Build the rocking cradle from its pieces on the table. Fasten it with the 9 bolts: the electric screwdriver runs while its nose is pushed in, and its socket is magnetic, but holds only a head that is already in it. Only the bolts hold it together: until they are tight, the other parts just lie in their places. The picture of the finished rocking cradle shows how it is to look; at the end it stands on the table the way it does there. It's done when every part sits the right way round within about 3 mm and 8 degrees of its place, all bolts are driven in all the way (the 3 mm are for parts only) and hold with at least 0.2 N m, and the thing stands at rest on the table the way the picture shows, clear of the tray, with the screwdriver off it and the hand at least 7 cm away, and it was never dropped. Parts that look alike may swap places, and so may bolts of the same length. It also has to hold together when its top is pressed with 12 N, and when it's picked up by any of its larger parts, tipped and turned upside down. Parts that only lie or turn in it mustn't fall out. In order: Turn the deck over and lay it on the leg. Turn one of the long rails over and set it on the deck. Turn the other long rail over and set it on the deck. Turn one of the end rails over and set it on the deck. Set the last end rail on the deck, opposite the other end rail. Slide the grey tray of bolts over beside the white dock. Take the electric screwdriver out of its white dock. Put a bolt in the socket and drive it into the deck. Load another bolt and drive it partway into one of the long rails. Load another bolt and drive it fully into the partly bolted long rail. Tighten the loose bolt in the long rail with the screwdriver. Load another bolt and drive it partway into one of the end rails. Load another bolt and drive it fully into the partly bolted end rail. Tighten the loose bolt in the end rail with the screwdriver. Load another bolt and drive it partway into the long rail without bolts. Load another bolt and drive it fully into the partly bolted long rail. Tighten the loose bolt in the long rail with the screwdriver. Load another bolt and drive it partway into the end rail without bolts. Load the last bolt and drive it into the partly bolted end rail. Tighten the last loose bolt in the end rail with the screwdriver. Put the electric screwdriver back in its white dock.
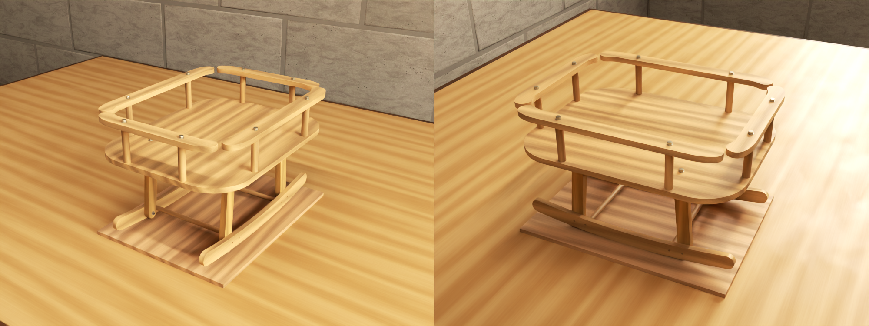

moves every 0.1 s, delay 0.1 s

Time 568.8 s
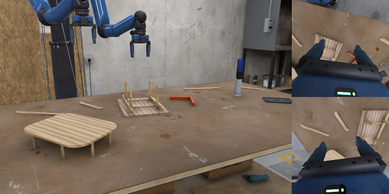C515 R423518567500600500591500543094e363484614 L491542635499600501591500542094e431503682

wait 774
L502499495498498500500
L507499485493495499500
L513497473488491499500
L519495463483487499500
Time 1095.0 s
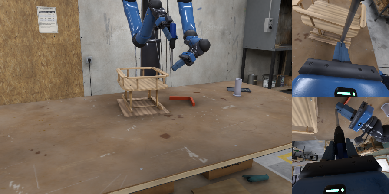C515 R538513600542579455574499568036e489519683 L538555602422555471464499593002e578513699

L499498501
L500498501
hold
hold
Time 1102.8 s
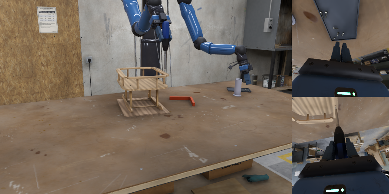C515 R525513560525579444592499540036e489500663 L673592662528594482552501585009e601526730

L499505501
hold
hold
hold
hold
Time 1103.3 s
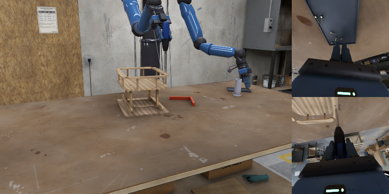C515 R525513560525579444592499540036e489500663 L673596663529594482552500585009e601526730

hold
hold
hold
hold
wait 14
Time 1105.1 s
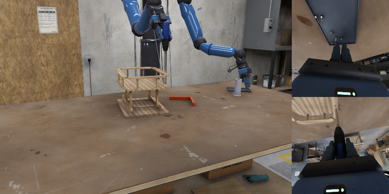C515 R525513560525579444592499540036e489500663 L673596663529594482552500585009e601526730

hold
hold
hold
hold
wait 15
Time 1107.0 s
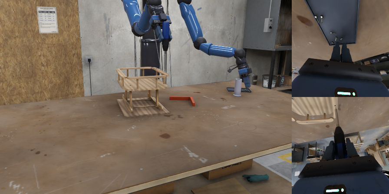C515 R525513560525579444592499540036e489500663 L673596663529594482552500585009e601526730

hold
hold
hold
hold
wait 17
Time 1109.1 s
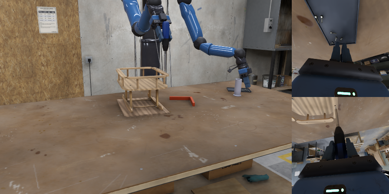C515 R525513560525579444592499540036e489500663 L673596663529594482552500585009e601526730

hold
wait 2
R499499502 L500501500
R498500503 L500504500
R498501503 L500505500
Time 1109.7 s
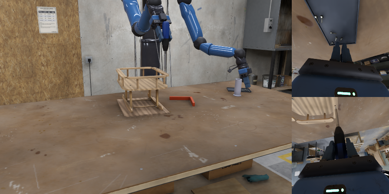C515 R525513560525579444592499540036e489500663 L673596663529594482552500585009e601526730

R498500502 L501505501
R499500501 L501504501
L500504500
R500500501 L500504500
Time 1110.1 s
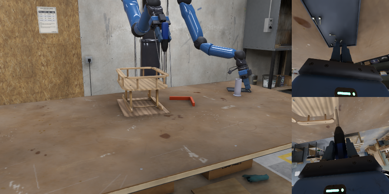C515 R524514560525579444592499540036e489501663 L674599663529594482552500585009e602526729

R500500500 L500503500
R499500500 L500501500
R499500501 L499501501
R500500501 L500502501
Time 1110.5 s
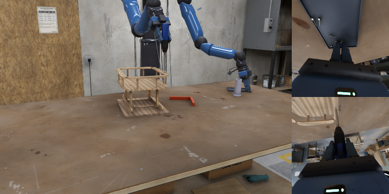C515 R524515560525579444592499540036e489501664 L674600662529594482552500585009e602525729

hold
R501499501
hold
hold
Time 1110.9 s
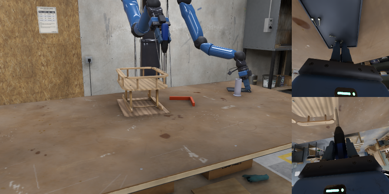C515 R524515560525579443592499540036e489501664 L674600662529594482552500585009e602525729

hold
hold
hold
hold
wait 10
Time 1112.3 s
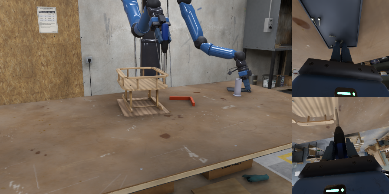C515 R524515560525579443592499540036e489501664 L674600662529594482552500585009e602525729

hold
hold
hold
hold
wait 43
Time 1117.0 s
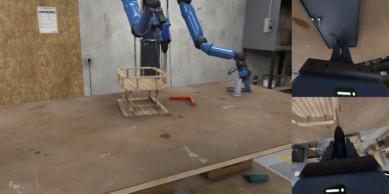C515 R524515560525579443592499540036e489501664 L674600662529594482552500585009e602525729

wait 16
L500502501500500500491
R500499501
R500501500
R500501500
R500500501
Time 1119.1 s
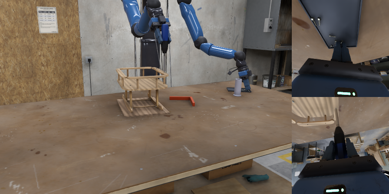C515 R524516560525579444592499540036e489501664 L674600663529594482552500585002e602525729

R500500501 L499502500
R500501501
hold
R501500501
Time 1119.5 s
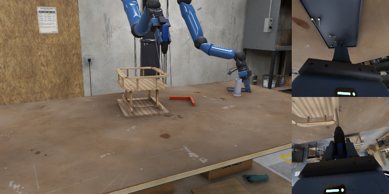C515 R524516560525578443592499540036e489502664 L674600663529594482552500585002e602525729

hold
R500501500
R500501500
hold
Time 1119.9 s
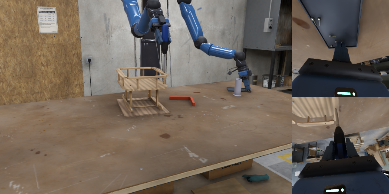C515 R524516560525578443592499540036e489502664 L674600662529594482552500585002e602525729

hold
hold
hold
hold
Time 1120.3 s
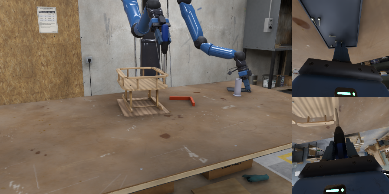C515 R524516560525578443592499540036e489502664 L674600662529594482552500585002e602525729

hold
hold
hold
hold
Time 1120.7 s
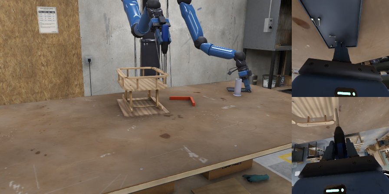C515 R524516560525578443592500540036e489502664 L674600662529594482552500585002e602525729

hold
hold
hold
hold
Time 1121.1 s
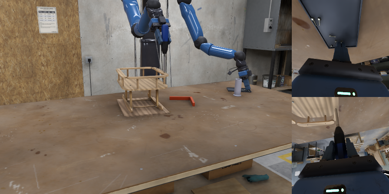C515 R524516560525578443592500540036e489502664 L674600662529594482552500585002e602525729

hold
hold
hold
hold
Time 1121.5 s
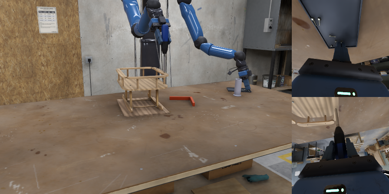C515 R524516560525578443592500540036e489502664 L674600662529594482552500585002e602525729

hold
hold
hold
hold
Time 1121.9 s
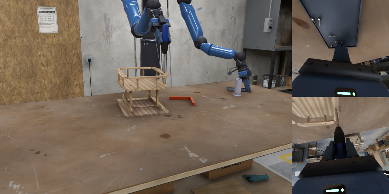C515 R524516560525578443592500540036e489502664 L674600662529594482552500585002e602525729

hold
hold
hold
hold
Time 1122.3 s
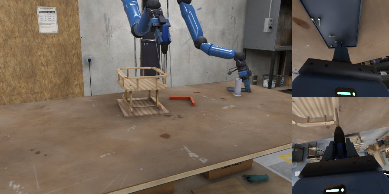C515 R524516560525578443592500540036e489502664 L674600662529594482552500585002e602525729

hold
hold
hold
hold
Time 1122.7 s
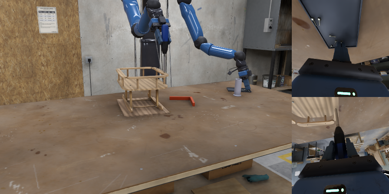C515 R524516560525578443592500540036e489502664 L674600662529594482552500585002e602525729

hold
hold
hold
hold
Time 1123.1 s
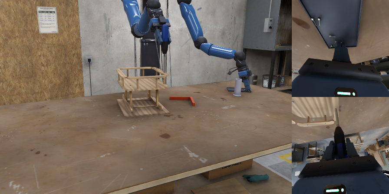C515 R524516560525578443592499540036e489502664 L674600662529594482552500585002e602525729

hold
hold
hold
hold
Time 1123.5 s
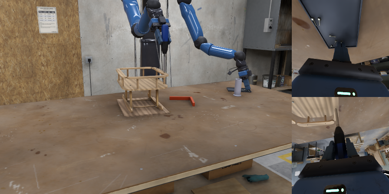C515 R524516560525578443592500540036e489502664 L674600662529594482552500585002e602525729

hold
R500500500
R500499500
R500498500
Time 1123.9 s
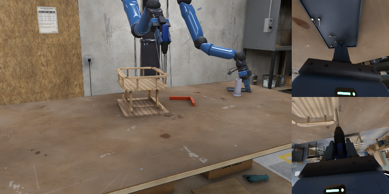C515 R524516560525578443592499540036e489502664 L674600662529594482552500585002e602525729

R500497500
hold
R500498501
hold
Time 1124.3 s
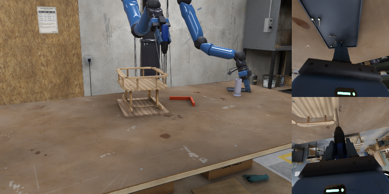C515 R524516560525578443592499540036e489502664 L674600662529594482552500585002e602525729

R500499501
hold
hold
R500500501
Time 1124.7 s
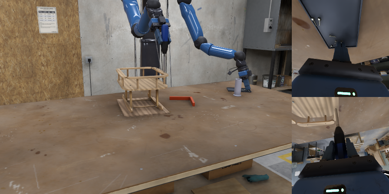C515 R524516560525578443592499540036e488502664 L674600662529594482552500585002e602525729

hold
hold
hold
hold
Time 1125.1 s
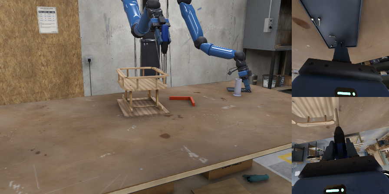C515 R524516560525578443592499540036e488502664 L674600662529594482552500585002e602525729

hold
hold
hold
hold
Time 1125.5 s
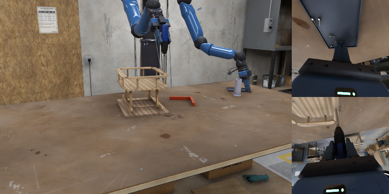C515 R524516560525578443592499540036e488502664 L674600662529594482552500585002e602525729

hold
hold
hold
hold
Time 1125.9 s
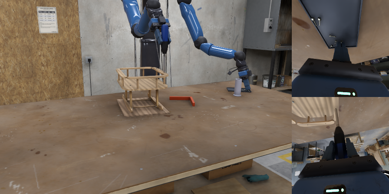C515 R524516560525578443592500540036e488502664 L674600662529594482552500585002e602525729

hold
hold
hold
hold
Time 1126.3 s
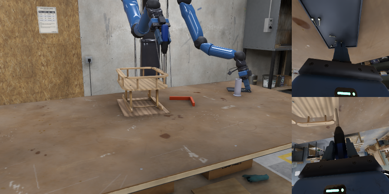C515 R524516560525578443592500540036e488502664 L674600662529594482552500585002e602525729

hold
hold
hold
hold
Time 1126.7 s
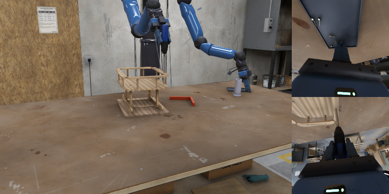C515 R524516560525578443592500540036e488502664 L674600662529594482552500585002e602525729

hold
hold
hold
hold
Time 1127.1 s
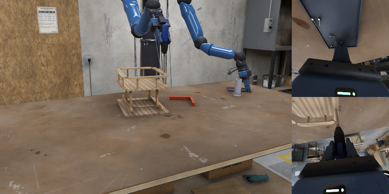C515 R524516560525578443592500540036e488502664 L674600662529594482552500585002e602525729

hold
hold
hold
hold
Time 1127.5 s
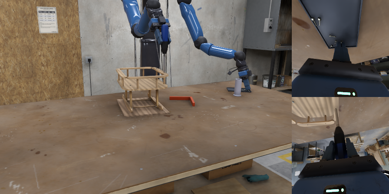C515 R524516560525578443592500540036e488502664 L674600662529594482552500585002e602525729

hold
hold
hold
hold
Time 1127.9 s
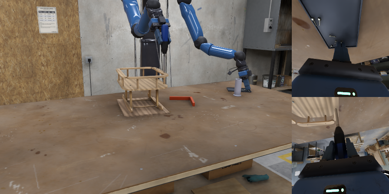C515 R524516560525578443592500540036e488502664 L674600662529594482552500585002e602525729

hold
hold
hold
hold
